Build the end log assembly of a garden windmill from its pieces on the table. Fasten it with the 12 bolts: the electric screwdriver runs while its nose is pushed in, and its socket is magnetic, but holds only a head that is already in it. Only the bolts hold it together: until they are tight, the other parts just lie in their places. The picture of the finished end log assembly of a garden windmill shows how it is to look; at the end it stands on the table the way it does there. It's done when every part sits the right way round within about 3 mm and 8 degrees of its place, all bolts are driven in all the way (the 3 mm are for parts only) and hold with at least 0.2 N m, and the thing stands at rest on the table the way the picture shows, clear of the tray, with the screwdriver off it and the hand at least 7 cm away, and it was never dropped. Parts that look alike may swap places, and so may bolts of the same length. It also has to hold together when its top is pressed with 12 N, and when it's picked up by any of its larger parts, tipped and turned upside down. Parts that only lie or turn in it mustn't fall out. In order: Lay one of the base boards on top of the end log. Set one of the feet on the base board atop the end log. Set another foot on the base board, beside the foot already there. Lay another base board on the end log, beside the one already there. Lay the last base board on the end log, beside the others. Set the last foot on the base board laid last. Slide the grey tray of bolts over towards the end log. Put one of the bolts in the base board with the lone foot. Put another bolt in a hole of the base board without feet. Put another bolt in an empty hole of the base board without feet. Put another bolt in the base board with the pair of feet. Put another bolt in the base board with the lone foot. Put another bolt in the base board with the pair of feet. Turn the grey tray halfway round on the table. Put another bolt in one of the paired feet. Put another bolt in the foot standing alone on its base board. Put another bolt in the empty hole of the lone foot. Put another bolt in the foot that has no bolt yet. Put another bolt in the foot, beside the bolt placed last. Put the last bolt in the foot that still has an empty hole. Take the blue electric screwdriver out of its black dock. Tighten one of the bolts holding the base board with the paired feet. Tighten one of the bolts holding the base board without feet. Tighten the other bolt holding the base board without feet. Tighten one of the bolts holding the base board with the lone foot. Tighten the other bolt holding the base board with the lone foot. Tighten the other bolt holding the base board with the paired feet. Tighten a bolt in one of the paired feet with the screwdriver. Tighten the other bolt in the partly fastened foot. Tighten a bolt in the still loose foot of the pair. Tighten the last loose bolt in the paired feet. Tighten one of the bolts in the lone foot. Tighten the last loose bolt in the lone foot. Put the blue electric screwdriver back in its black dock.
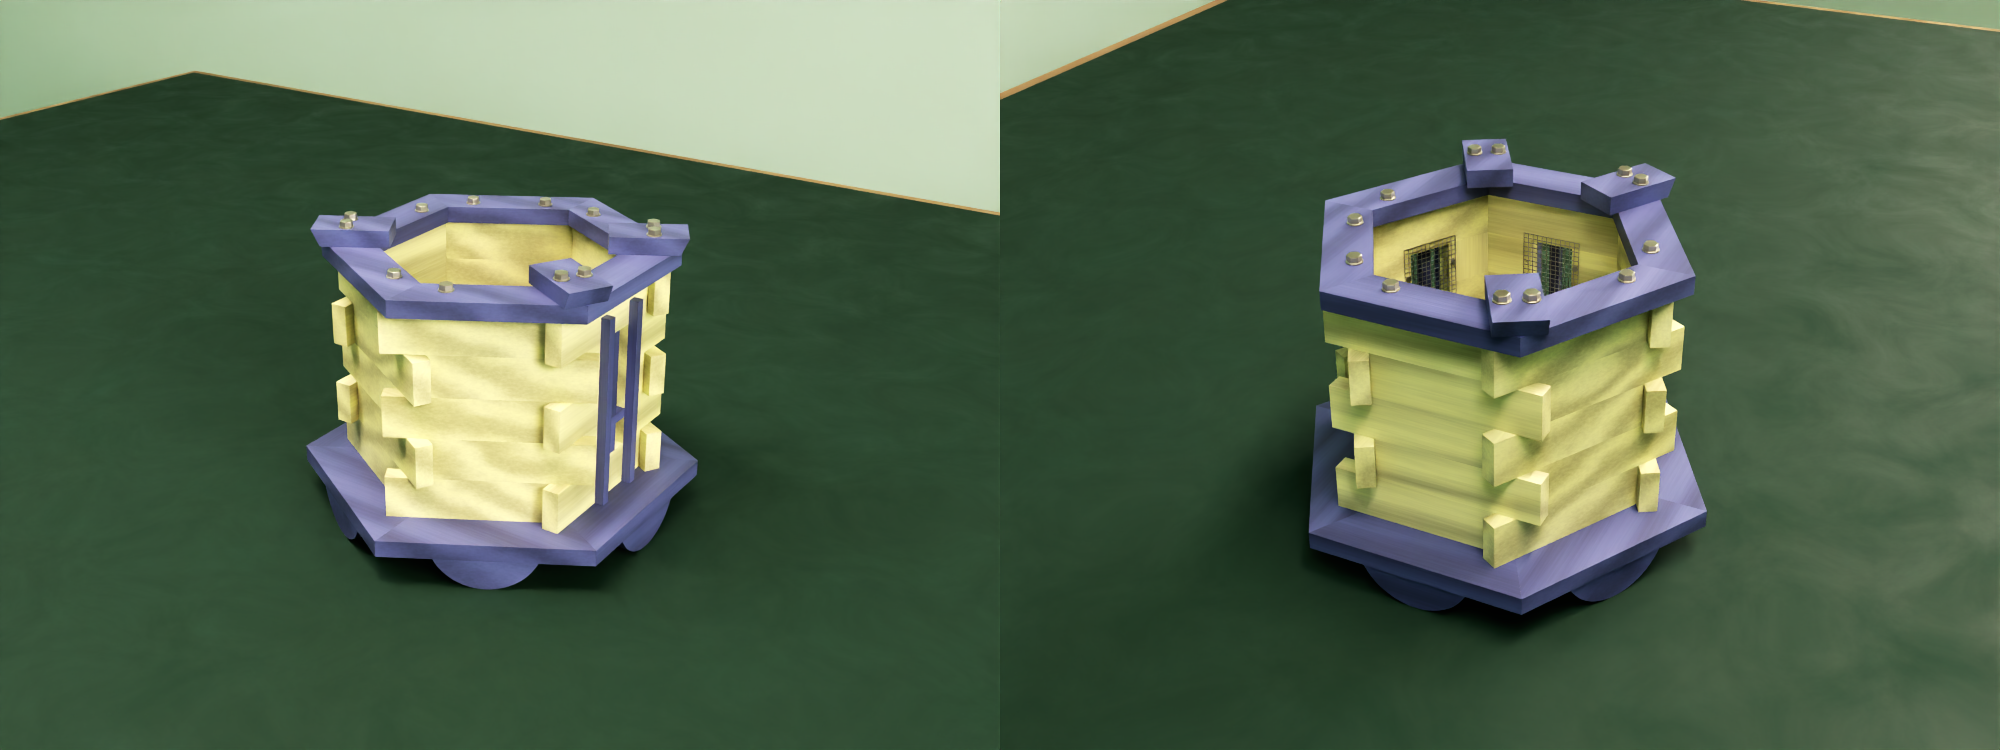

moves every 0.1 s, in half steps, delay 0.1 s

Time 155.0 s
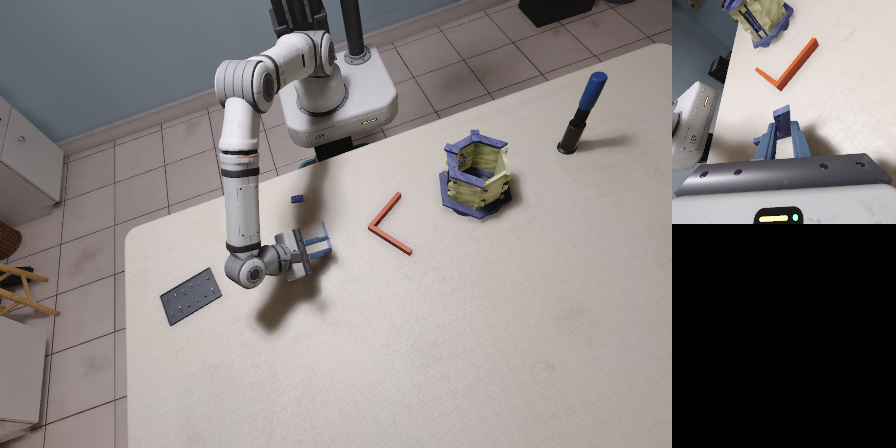C558 R457723371567554550522551417019e433631408

R501508503
hold
hold
R500502500
hold
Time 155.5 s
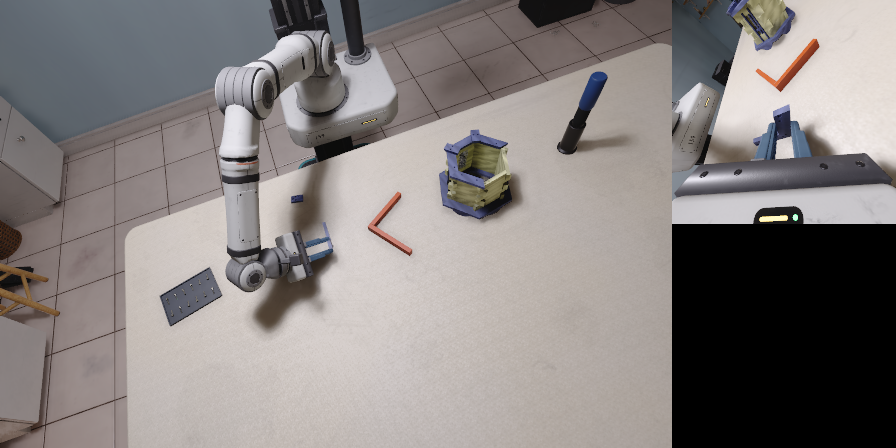C558 R457724371568553551523551417019e433633407

hold
R500500500499500502516
hold
hold
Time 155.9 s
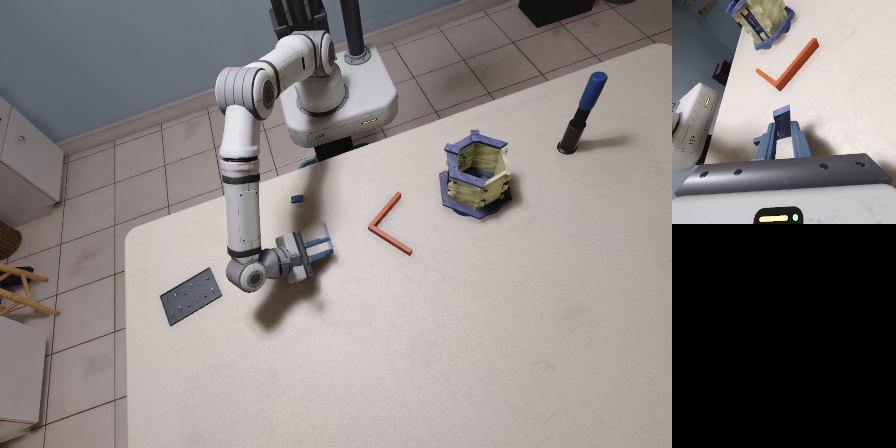C558 R457724371568553551522551417019e433633407

R500500500498500499500
hold
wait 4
R500498500
R500496500499498502500
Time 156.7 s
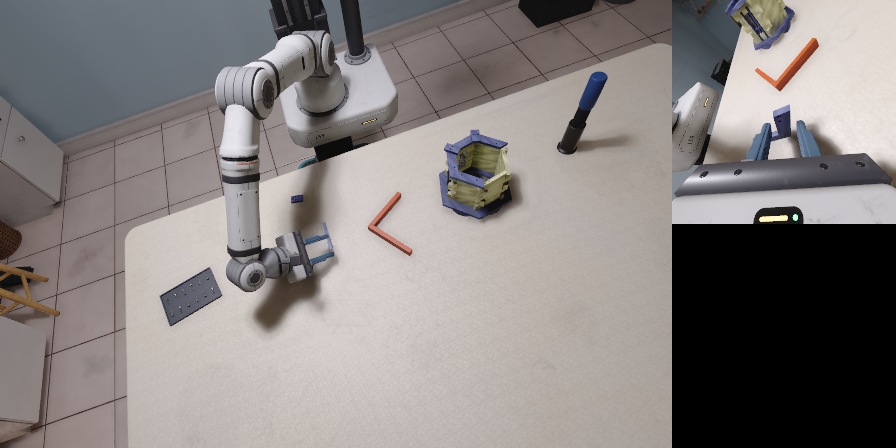C558 R457724371568553550522550417035e433633407

R501496498498496508500
R503496499497492514500
R504498500493486523500
R504498500491480531500
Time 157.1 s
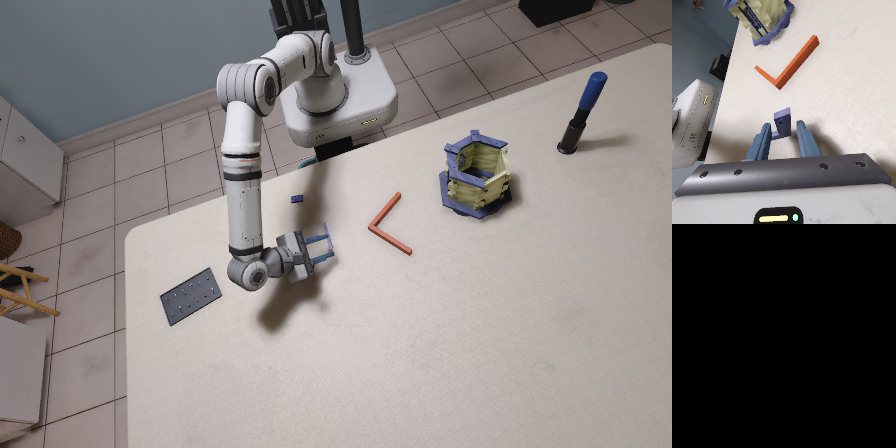C558 R458724371562559552522551417035e436629408

R503498499490478537500
R502500501489476539500
R502500501488474541500
R502498501488474541500
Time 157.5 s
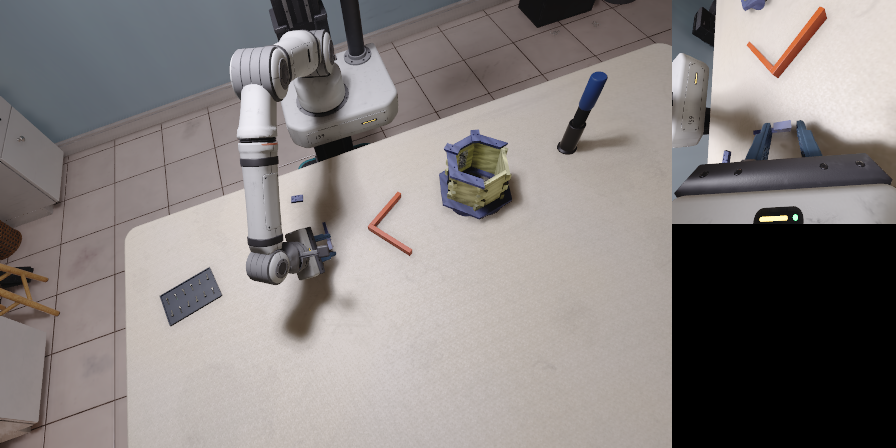C558 R459724371534576555522550416035e447623411

R501498498488476541500
R500498500488476541500
R502498501488476541500
R502498501487474543500
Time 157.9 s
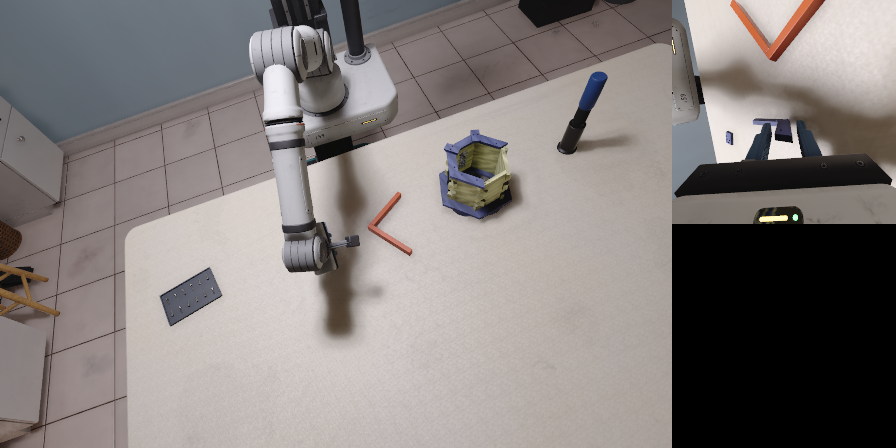C558 R459724371499586551522550416035e457618414

R502498501490474542500
R502500501490476542500
R500500500488476541500
R500500500488474541500
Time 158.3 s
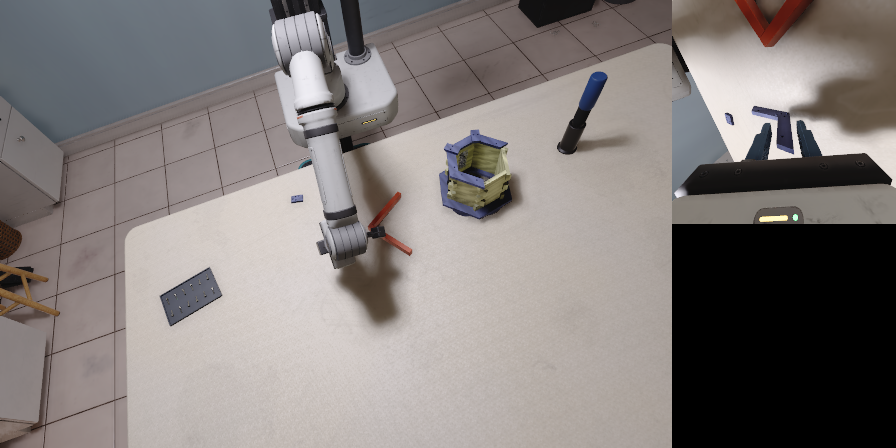C558 R460725372464584540522549416035e468617417

R502498501488474541500
R502498501488476541500
R503496499490478537500
R503498499491482531500
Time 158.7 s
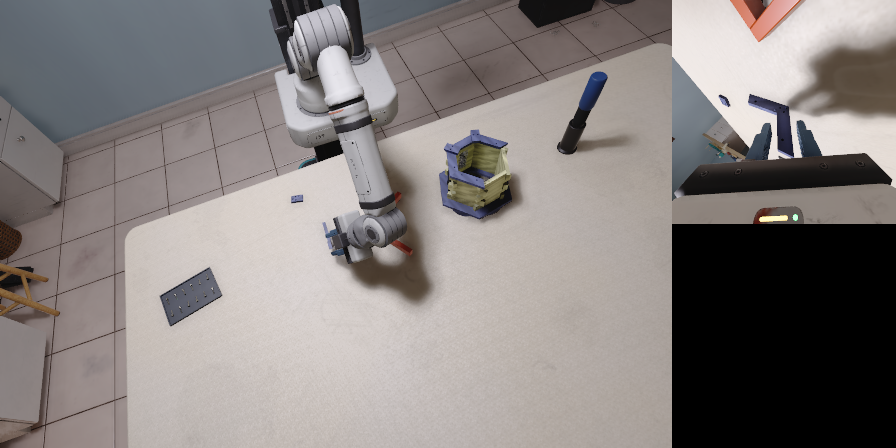C558 R460725372434572523523549416035e478618419

R503498499493486521500
R502498501497492514500
R500498500498496508500
hold
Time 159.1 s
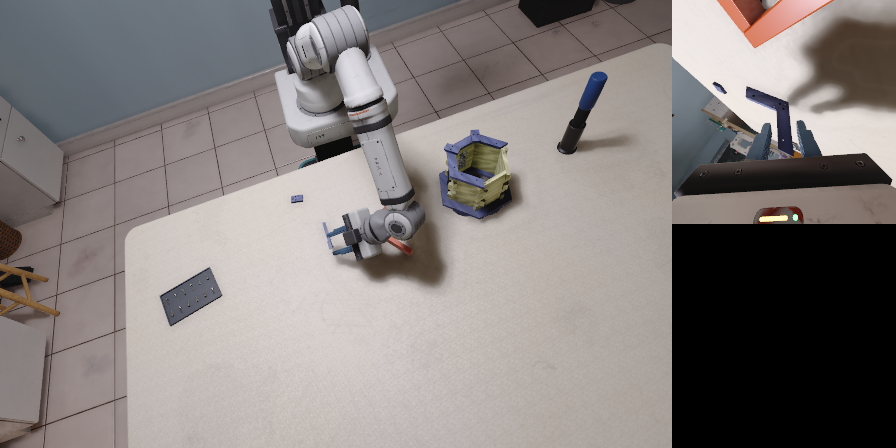C558 R460724372423562515523549416035e483620419

hold
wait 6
R499502502
R498504504
R495506504502500501500
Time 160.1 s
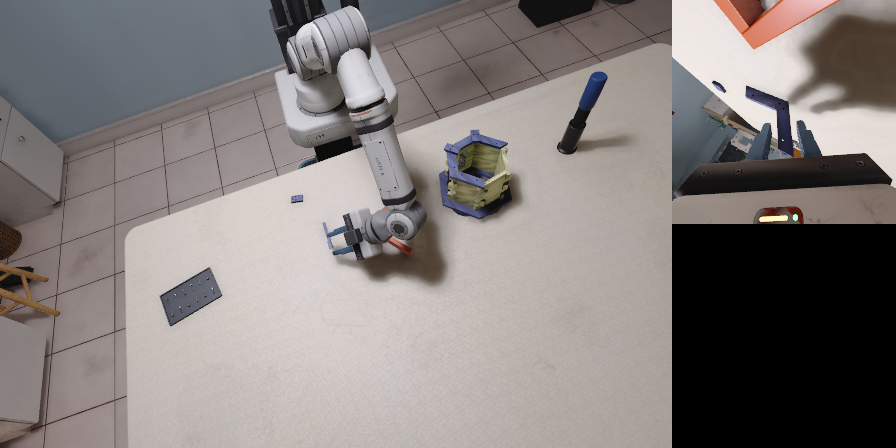C558 R460725372422561514523548416035e483620419

R495506504
hold
R499502502
R499502502500498500476
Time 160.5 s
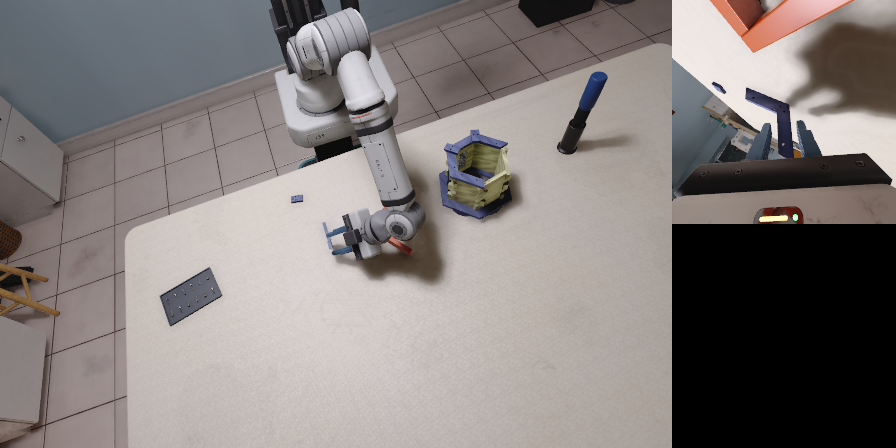C558 R460726373422561514523549416035e483621418

hold
R500498500500500500500
hold
R500500500
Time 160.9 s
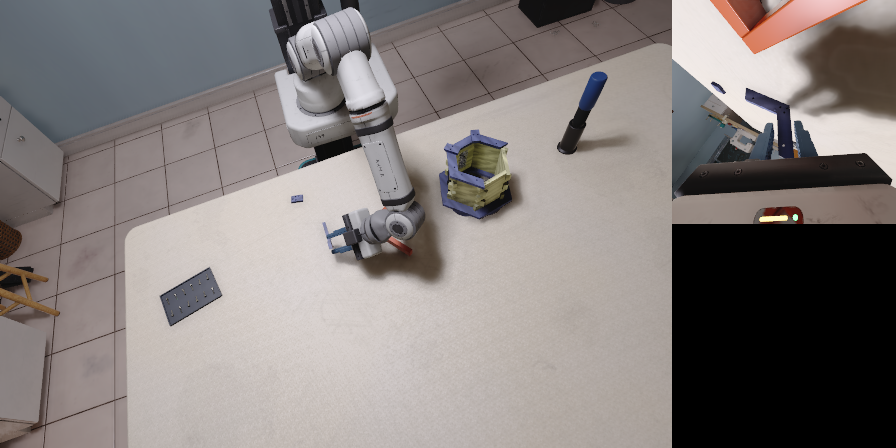C558 R459726373422561514523549416020e483621418

hold
hold
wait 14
R500496500
R502490501
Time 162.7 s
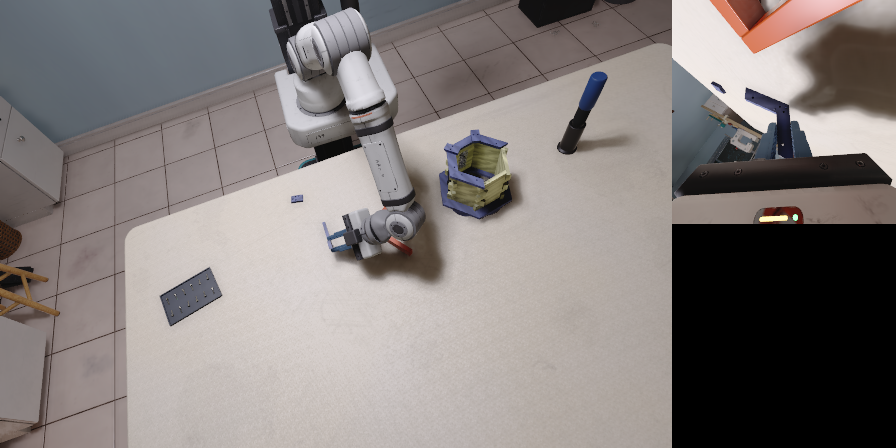C558 R460726373422561514523549416019e483621419

R504482502501500498500
R512474504500500496500
R526464507502502488500
R544458511504504479500
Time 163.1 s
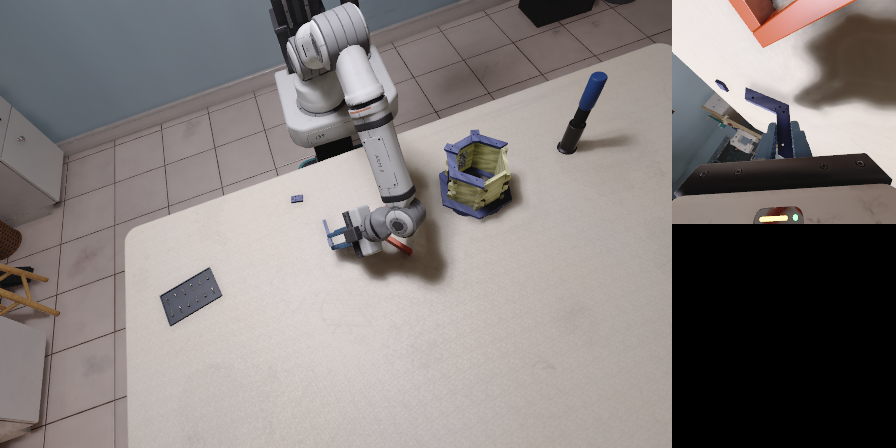C558 R461722373424563514524549416019e482616422

R562452514504506471500
R580452519505506464500
R592450523506506458500
R600450524505508455500
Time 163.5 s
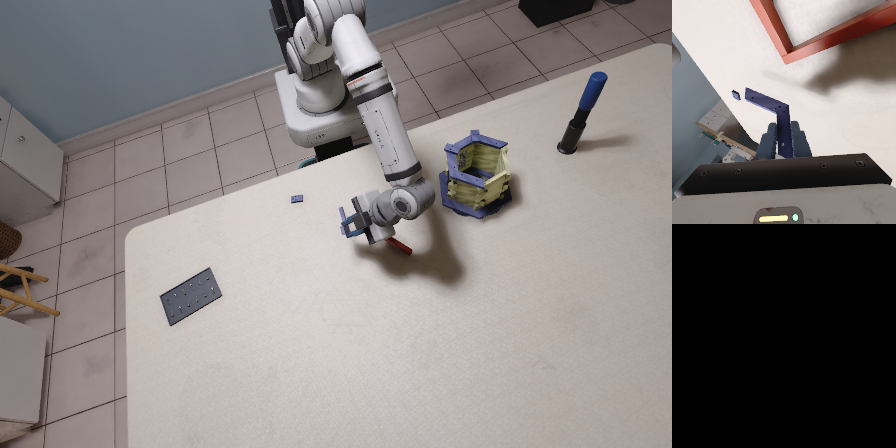C558 R476712377440578519532545417019e481607430

R603448524506508454500
R603446524507508452500
R601444523507508452500
R603442524508508454500
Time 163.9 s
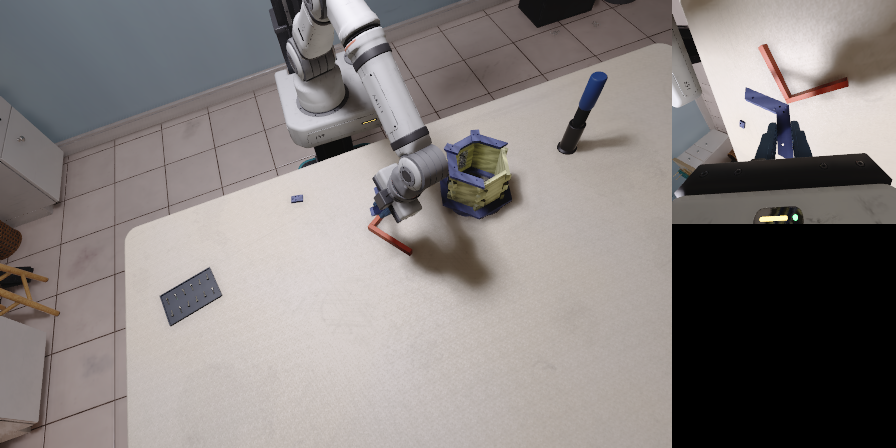C558 R497700382471592525542536416019e479600438

R605442523508508454500
R605446523507508452500
R604456525507508452500
R605468523507508452500
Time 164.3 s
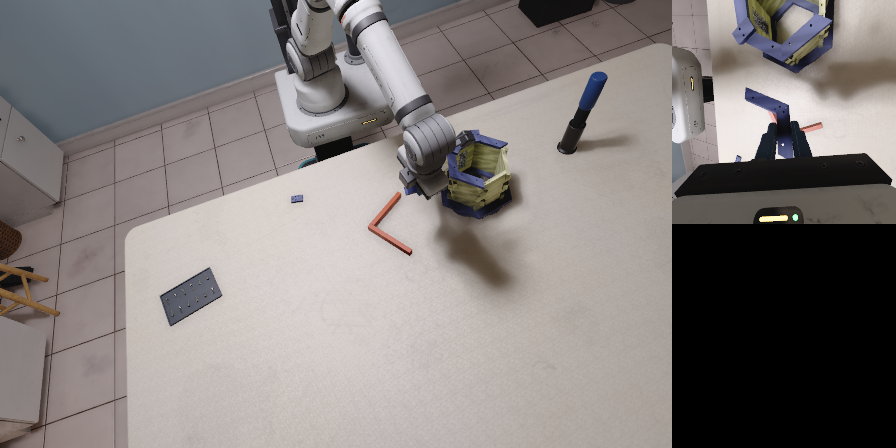C558 R519688387504595530548524416019e478596443

R608488522508508454500
R607506524508508454500
R607524524506508454500
R599534522505508455500
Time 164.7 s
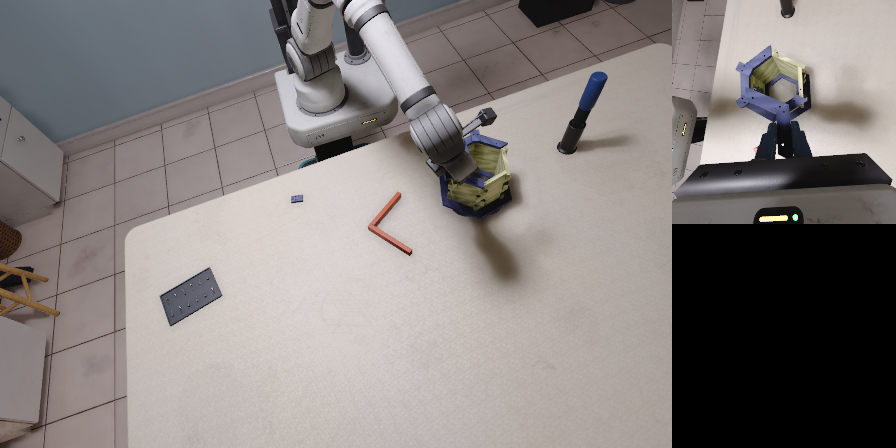C558 R542686392537587534550512414019e481597443

R584540516506508463500
R565540513504506471500
R543534509504504479500
R524526506502502488500
